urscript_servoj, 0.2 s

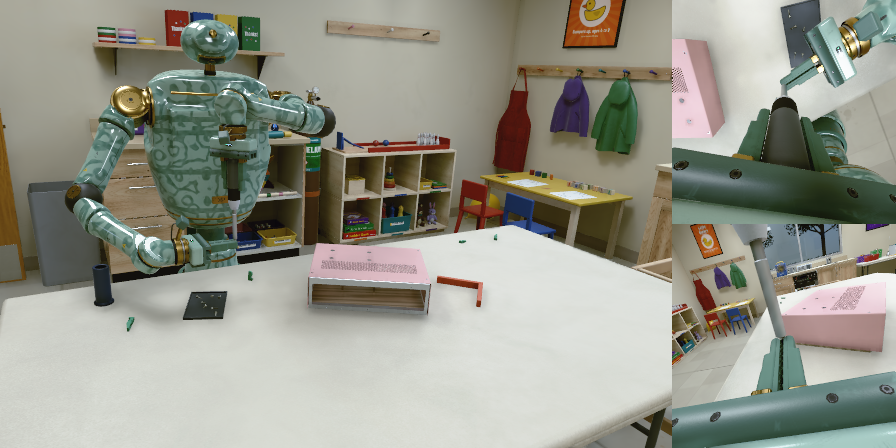R joints 36 33 -52 76 -57 72 -127, 445 -54 140, -3 100 0, 100 3 0, 2. L joints 93 4 -78 87 130 -126 82, 443 -44 301, 1 0 -100, -71 -71 0, 33. Torso joints 346. Base. Camera 1681 -419 600, -84 46 -30, 47 88 4
servoj([0.6202, 0.5727, -0.9131, 1.3281, -0.9984, 1.2483, -2.2082]) # right
rq_move(251) # right
servoj([1.6277, 0.0620, -1.3621, 1.5117, 2.2757, -2.2075, 1.4300]) # left
rq_move(179) # left
set_torso([0.346])
set_base([0.000, 0.000, 0.0000])

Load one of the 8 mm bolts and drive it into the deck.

rq_move(247) # right
servoj([1.6239, 0.0648, -1.3633, 1.5184, 2.2705, -2.2039, 1.4305]) # left
rq_move(255) # left
